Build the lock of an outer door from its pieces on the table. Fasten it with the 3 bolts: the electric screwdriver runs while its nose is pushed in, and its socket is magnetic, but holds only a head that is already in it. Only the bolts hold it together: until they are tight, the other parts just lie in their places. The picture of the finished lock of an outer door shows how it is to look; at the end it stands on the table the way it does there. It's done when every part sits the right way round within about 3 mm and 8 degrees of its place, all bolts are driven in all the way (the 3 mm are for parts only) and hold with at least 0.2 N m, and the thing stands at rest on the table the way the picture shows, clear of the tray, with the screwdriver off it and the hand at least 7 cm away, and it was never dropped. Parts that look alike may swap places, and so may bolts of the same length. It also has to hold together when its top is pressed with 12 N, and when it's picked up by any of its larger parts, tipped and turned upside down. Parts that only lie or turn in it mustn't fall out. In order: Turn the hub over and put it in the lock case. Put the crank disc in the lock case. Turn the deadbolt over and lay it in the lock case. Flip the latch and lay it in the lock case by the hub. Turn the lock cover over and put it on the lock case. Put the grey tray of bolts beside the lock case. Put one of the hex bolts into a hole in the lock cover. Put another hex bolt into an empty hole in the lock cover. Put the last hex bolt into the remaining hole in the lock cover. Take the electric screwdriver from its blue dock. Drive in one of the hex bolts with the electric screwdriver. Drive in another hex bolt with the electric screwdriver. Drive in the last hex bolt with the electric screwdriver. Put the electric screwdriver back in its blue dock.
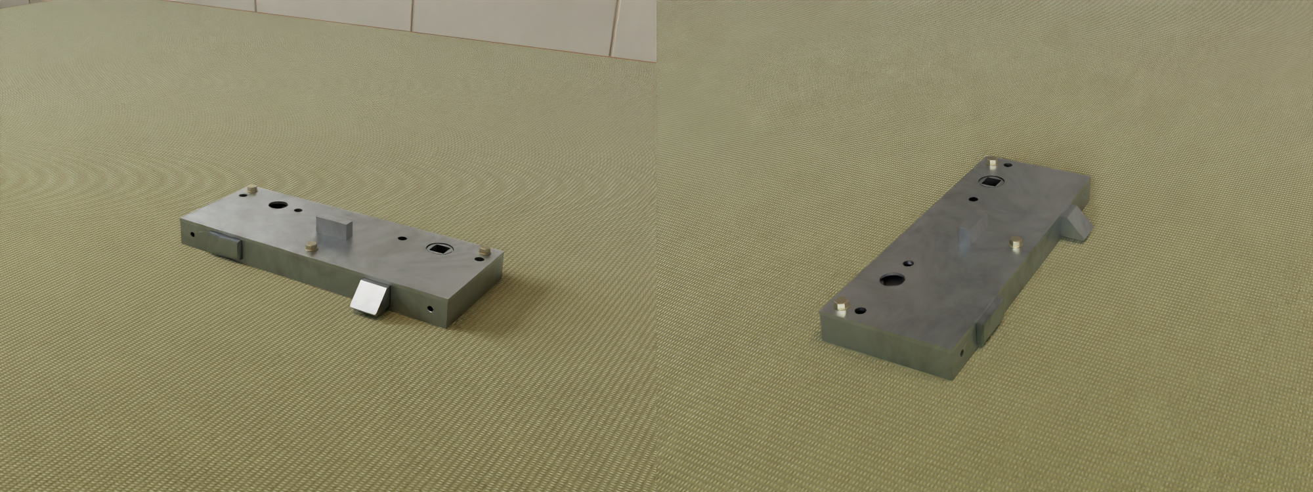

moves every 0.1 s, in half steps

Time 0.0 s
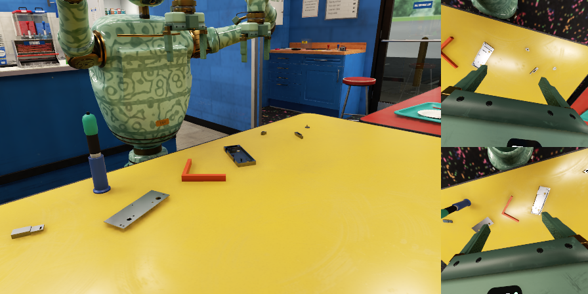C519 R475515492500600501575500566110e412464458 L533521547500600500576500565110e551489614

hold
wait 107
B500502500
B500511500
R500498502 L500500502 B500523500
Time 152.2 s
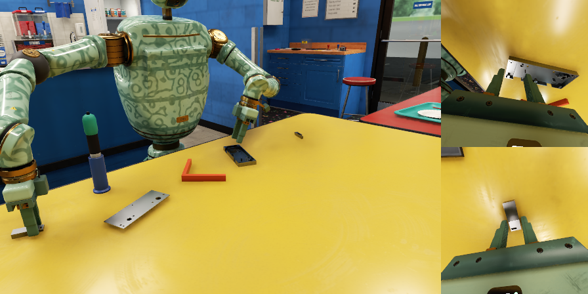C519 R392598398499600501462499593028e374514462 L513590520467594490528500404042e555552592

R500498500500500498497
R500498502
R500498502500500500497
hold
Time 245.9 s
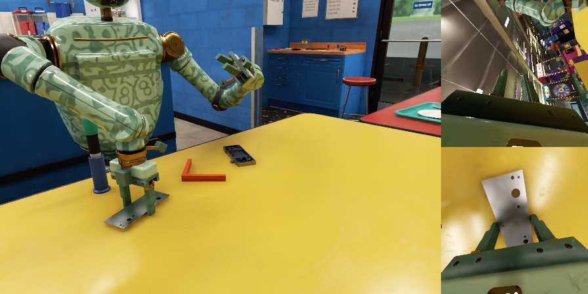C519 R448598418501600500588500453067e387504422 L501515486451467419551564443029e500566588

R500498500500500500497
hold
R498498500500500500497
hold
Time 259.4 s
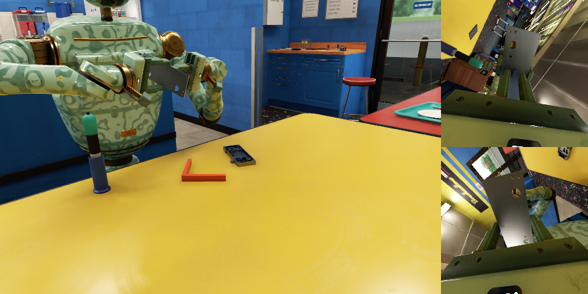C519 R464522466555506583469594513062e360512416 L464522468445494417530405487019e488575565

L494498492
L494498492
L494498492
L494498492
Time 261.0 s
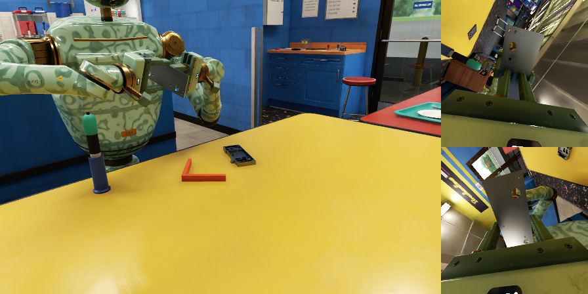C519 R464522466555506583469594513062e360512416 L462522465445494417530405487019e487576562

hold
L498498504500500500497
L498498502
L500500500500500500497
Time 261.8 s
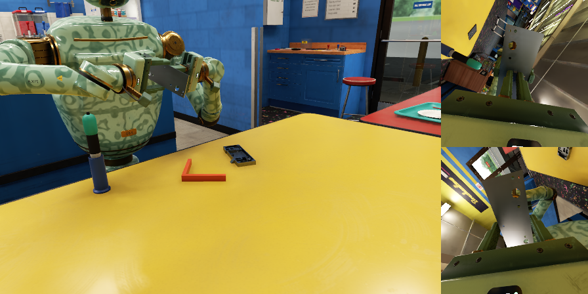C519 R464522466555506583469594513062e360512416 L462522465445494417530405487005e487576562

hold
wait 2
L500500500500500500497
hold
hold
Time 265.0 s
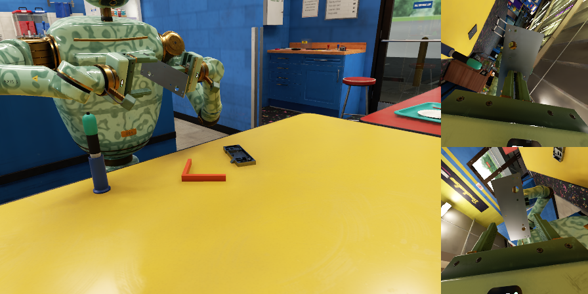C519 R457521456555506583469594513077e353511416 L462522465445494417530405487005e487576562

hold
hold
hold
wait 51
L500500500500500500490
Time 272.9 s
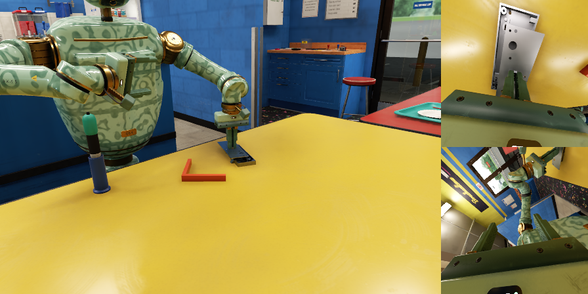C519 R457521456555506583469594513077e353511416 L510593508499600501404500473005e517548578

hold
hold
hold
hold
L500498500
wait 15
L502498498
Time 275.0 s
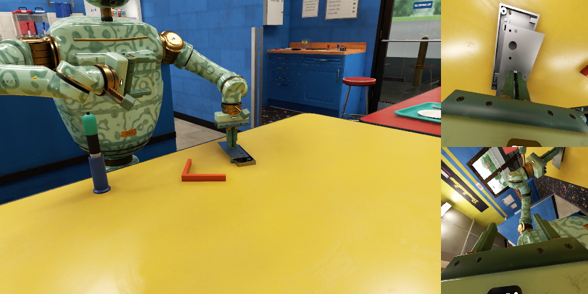C519 R457521456555506583469594513077e353511416 L510593507499600501404500473005e517548578

L508498494
L514498488
L520498484
L520500484
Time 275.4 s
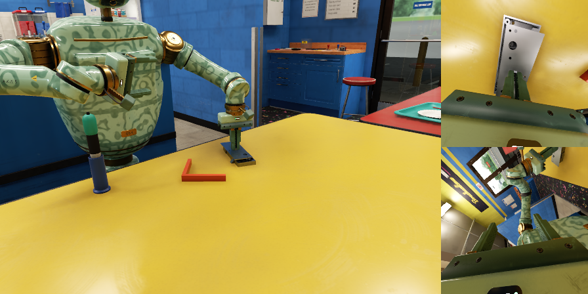C519 R457521456555506583469594513077e353511416 L513593505499600501404500473005e517549576

L518502486
L512504490
L504502494
hold
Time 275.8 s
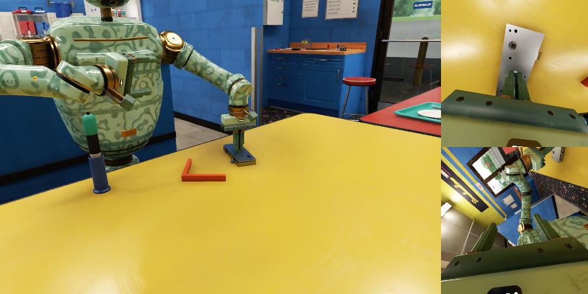C519 R457521456555506583469594513077e353511416 L515594503499600501404500473005e516549574

hold
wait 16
L500500500
L500502502
L498504502
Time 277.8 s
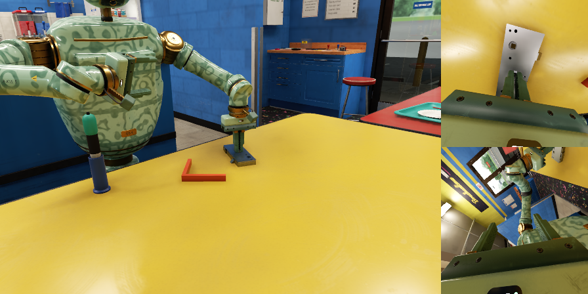C519 R457521456555506583469594513077e353511416 L516594503499600501404500473005e516549574

L498506500
L498506500
L500498502
L500498502
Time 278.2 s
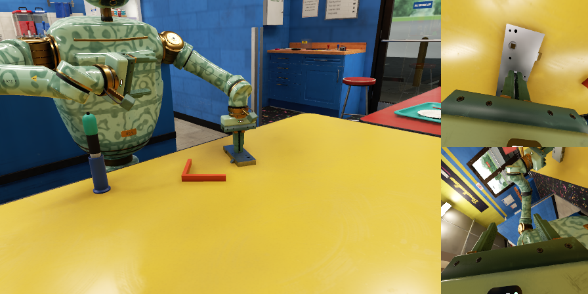C519 R457521456555506583469594513077e353511416 L516594503500600501404500473005e516550574

hold
hold
hold
hold
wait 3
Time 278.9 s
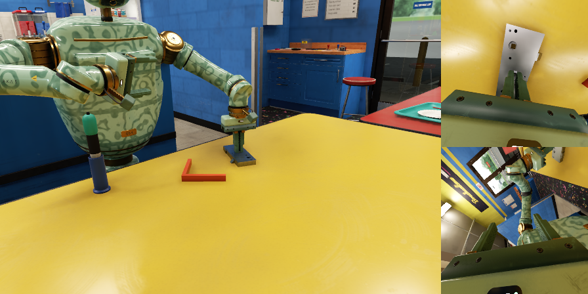C519 R457521456555506583469594513077e353511416 L516594503500600501404500473005e516550574

hold
hold
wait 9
L496500502
hold
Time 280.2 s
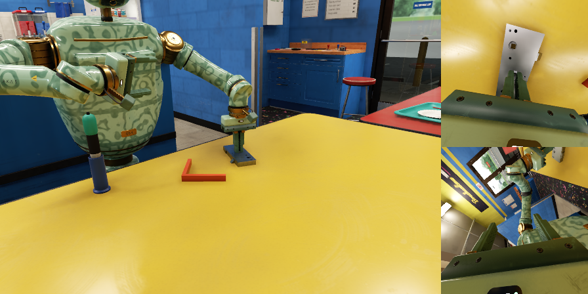C519 R457521456555506583469594513077e353511416 L515594503500600501404500473005e516550574

L496502502
L496502502
hold
L498502502
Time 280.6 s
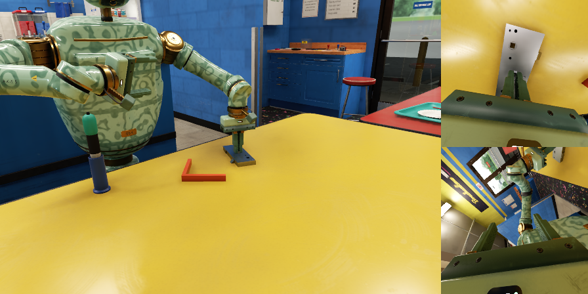C519 R457521456555506583469594513077e353511416 L515595503500600501404500473005e516550574

hold
L500500502
hold
hold
L500502500
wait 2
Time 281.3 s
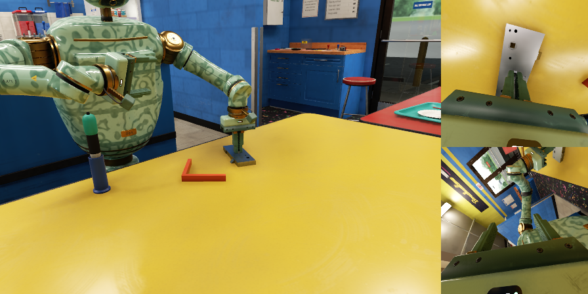C519 R456521456555506583469594513077e353511416 L515595503500600501404500473005e516550574

hold
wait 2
Le520464504
hold
hold
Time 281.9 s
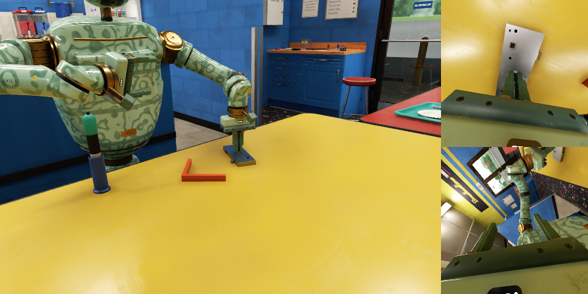C519 R456521456555506583469594513077e353511416 L515595503500600501404500473005e518545574

hold
hold
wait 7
L498502500500500500514
L498502500500500500507
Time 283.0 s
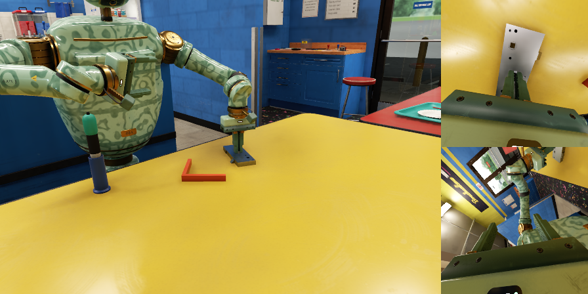C519 R456521456555506583469594513077e353511416 L515595503499600501404500473017e518545575

hold
hold
L500498500500500500540
L500498502500500500540
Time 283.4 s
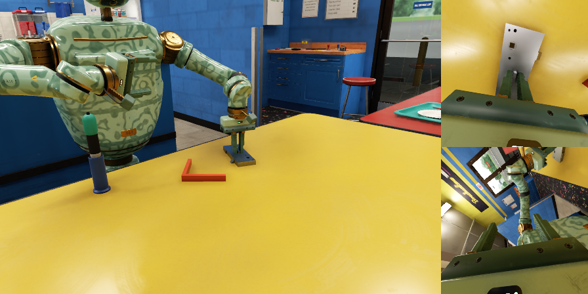C519 R457521456555506583469594513077e353511416 L515595503499600501404500473018e518545574

L500498502500500500540
L500498500500500500524
L500498500
hold
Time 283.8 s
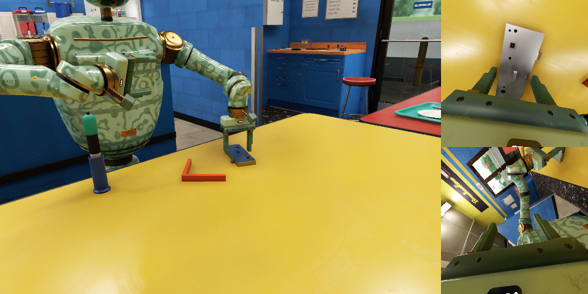C519 R457521456555506583469594513077e353511416 L515595503499600501404500473072e518545574

hold
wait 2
L500502500
L498506500
L498510500
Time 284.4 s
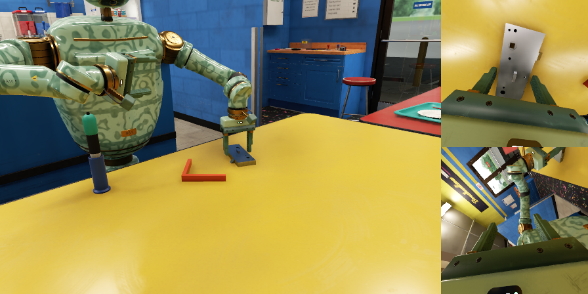C519 R457521456555506583469594513077e353511416 L515596503499600501404500473072e518546574

L500512500
L500510500
L500508502
hold
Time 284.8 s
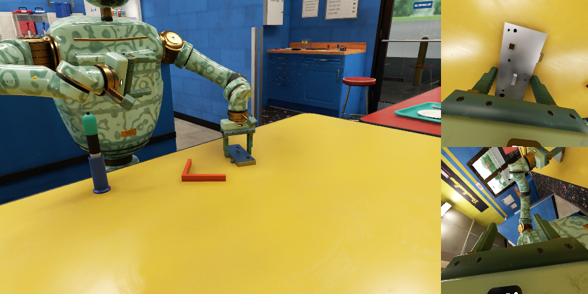C519 R457521456555506583469594513077e353511416 L515598503499600501404500473072e517547574

hold
L500498500500500500497
hold
L500500500500500500497
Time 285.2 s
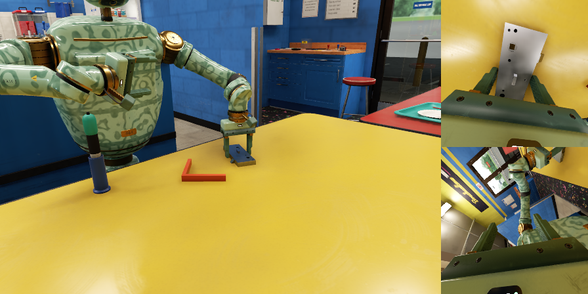C519 R457521456555506583469594513077e353511416 L515598503499600501404500473069e517547574

hold
L498498502500500500497
L498498500
L498498500498500500497
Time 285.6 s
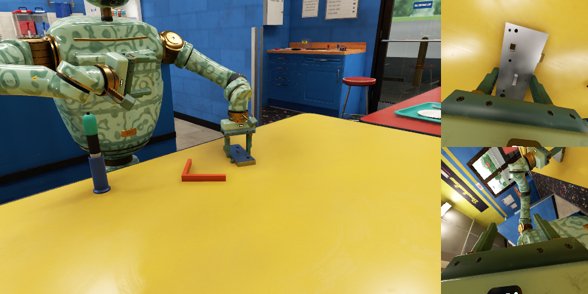C519 R457521456555506583469594513077e353511416 L515598503499600501404500473063e517547575

hold
L498498500500500500497
hold
hold
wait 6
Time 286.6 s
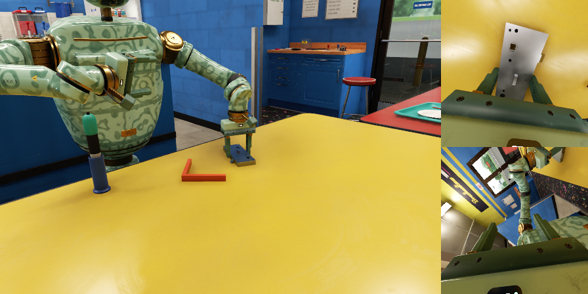C519 R457521456555506583469594513077e353511416 L515598503500600501404500473063e517547575

L498500500500500500514
L498500500500500500511
hold
hold
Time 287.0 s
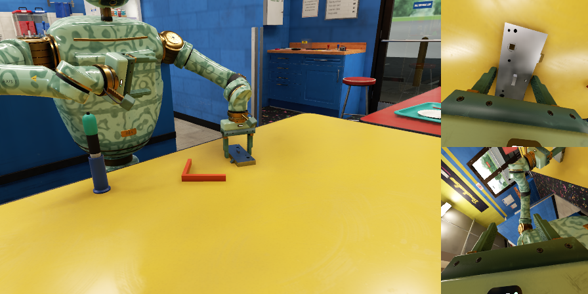C519 R456521456555506583469594513077e353511416 L515598503499600501404500473074e517547575

L500496502
L500490500
L500480500
L500470500
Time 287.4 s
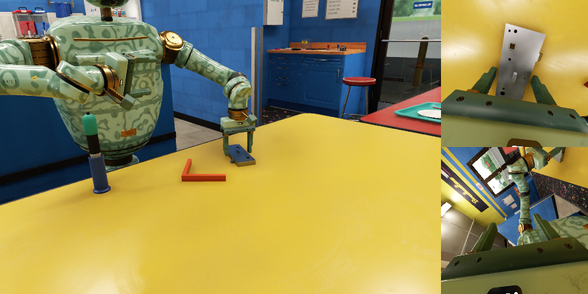C519 R457521456555506583469594513077e353511416 L515595503499600501404500473074e518546574

L500464500
L500462500
L502468502
L500478502
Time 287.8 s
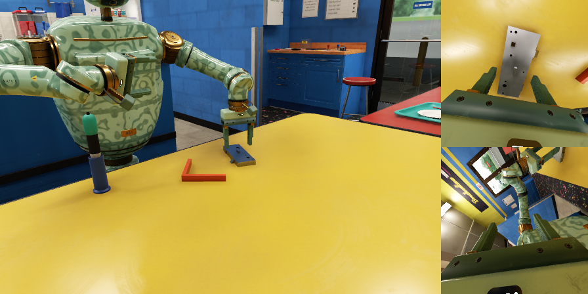C519 R457521456555506583469594513077e353511416 L515588503500600501404500473074e520542574

L500486500
hold
hold
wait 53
R502498498502502500500
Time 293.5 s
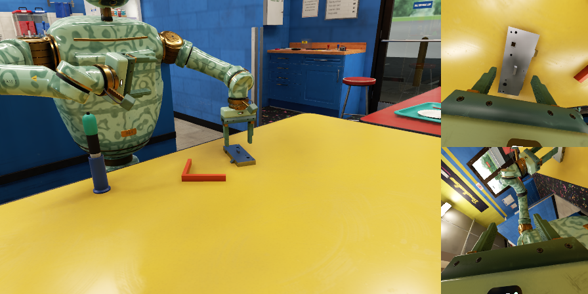C519 R457521456555506583469594513077e353511416 L515587503499600501404500473074e521541574

R508494494504506500500
R516492486508512500500
R524492478512518500500e498500500
R530490470516524500500
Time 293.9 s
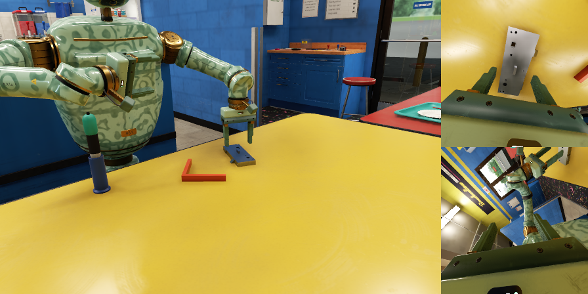C519 R460520453561502579471593521077e353512416 L515587503499600501404500473074e521541574

R536492460518528502500e498500500
R540496450522534506500
R544502438524540510500e496500500
R542510424528544512500e496500500
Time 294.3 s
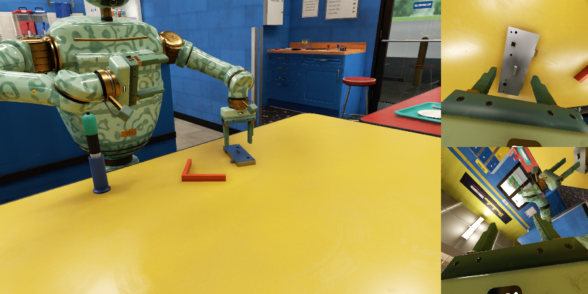C519 R468519442578494562474587542077e353512416 L515587503499600501404500473074e521541574

R540524412528548516500e494500500
R536542402530552524500
R526558392528556530500e492504500
R510576382526558536500e490498502
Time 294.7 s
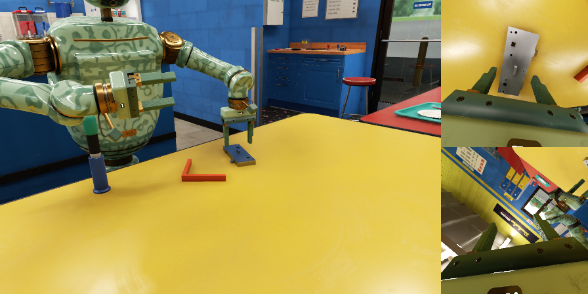C519 R476527421596498528482572567077e352513416 L515587503499600501404500473074e521541574

R490596372518560542500e486498502
R460608362506560550500
R426618352492558560500e472494502
R386610344478550568500e462490504
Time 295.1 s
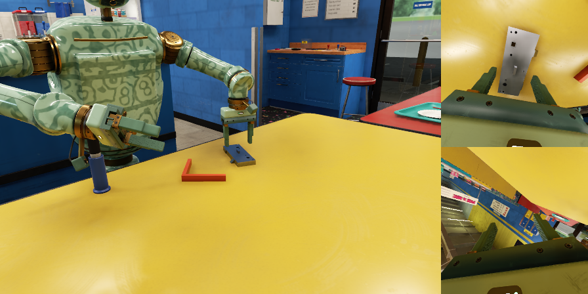C519 R468549392594531487490563577077e349511417 L515587503499600501404500473074e521541574

R348600352468534578500e454484506
R320578363464516584500e450480510
R308558387468500586500
R308540415476488582500
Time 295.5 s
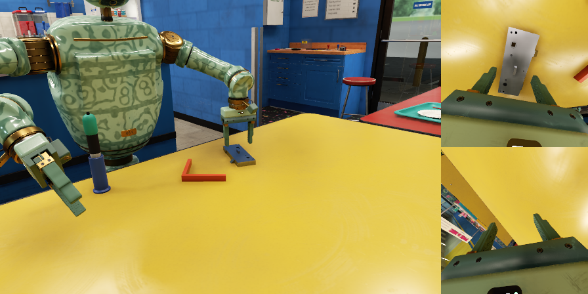C519 R432567364561570462461567563077e338508419 L515587502500600501404500473074e521541574

R314528443486476576500
R326518465496468568500
R340512486504462558500
R358506502510458550500e466488514
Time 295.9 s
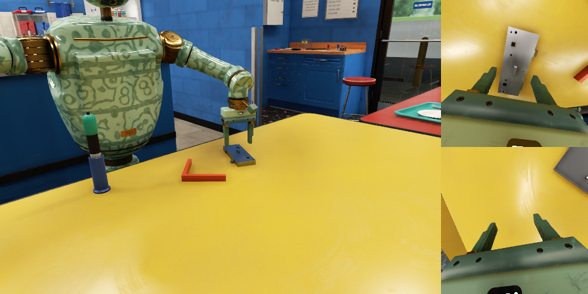C519 R396571356529590468422542546077e328506422 L515587503499600501404500473074e521541574

R376502512516454542500
R398498516518452534500
R416494518518452528500e490490506
R432490518516454524500
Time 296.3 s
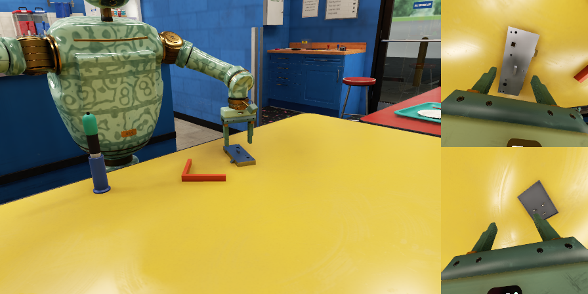C519 R374571359513598485403515519077e323504424 L515587503499600501404500473074e521541574

R450488514514456520500
R464488510512460518500
R476488506510466514500e516488494
R484488504508474510500
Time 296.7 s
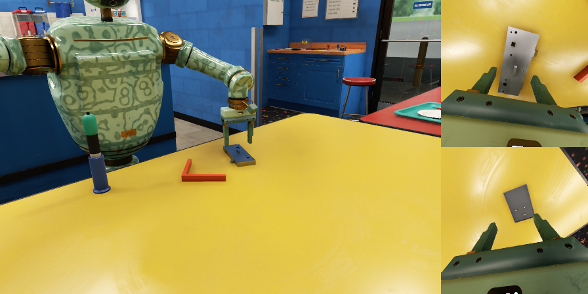C519 R366569361503600496400502491077e325503424 L515587503499600501404500473074e521541574

R490490504506484506500
R494496502504492504500
hold
hold
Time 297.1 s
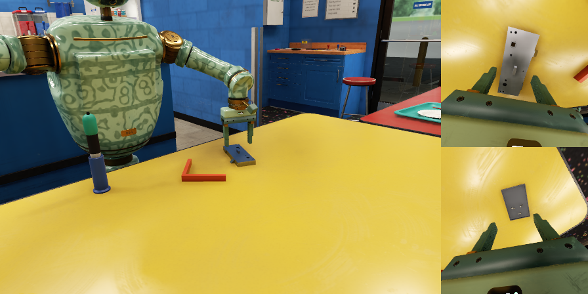C519 R365568361500600500402500482077e326502423 L515587502499600501404500473074e520541574

hold
hold
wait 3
R500502502500500500515
R498512502
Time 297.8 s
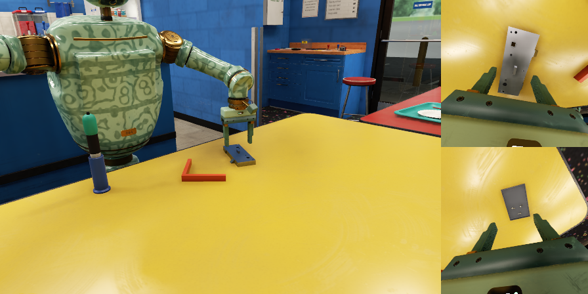C519 R365568361500600500402500483079e326502423 L515587503499600501404500473074e520541574

R498526502
R496548502
R496568502498498500500
R498576502
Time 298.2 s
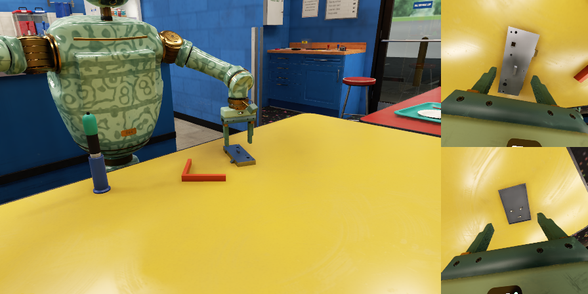C519 R364576362500600500402499483092e327505423 L515587503499600501404500473074e520541574

R500570502
R502552502e514512494
R500532502
R500512500
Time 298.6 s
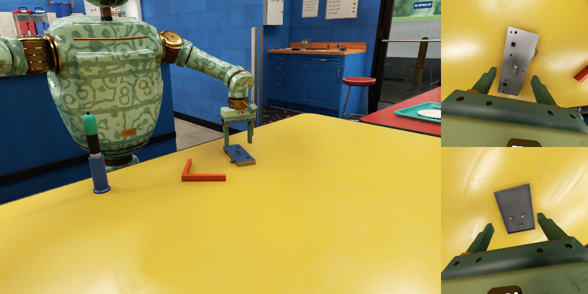C519 R364590362499600499402499482092e330509422 L515587503499600501404500473074e520541574

hold
hold
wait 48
R498500500
R498504498
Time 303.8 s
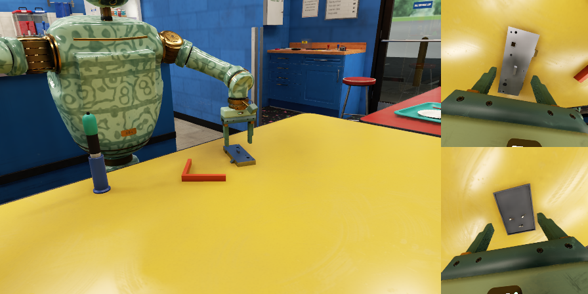C519 R364591362500600499402499482092e330509422 L515587503499600501404500473074e520541574

R496508496
R494510494
R492510494
R494508496
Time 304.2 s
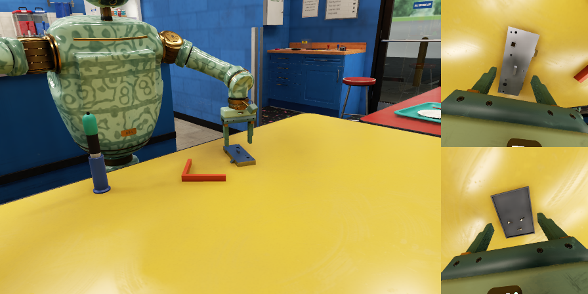C519 R363593361500600499402499482092e331510421 L515587503499600501404500473074e520541574

R494504498500500500500
hold
hold
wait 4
R500500500
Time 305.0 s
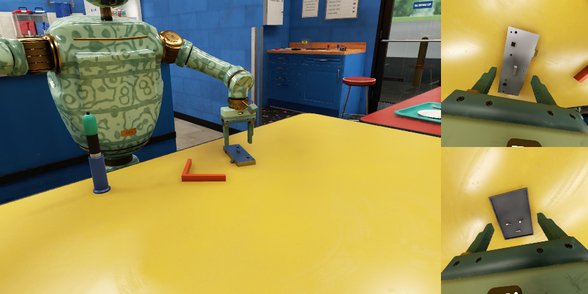C519 R363593360500600499402499482092e331510421 L515587503499600501404500473074e520541574

R500502500
R500506500
R500508498
R500508498
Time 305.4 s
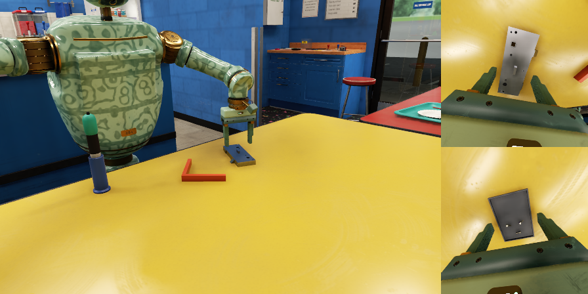C519 R363595360500600499402499482092e332511421 L515587503499600501404500473074e520541574

R500508500
R500510502
R500510502
R500510500
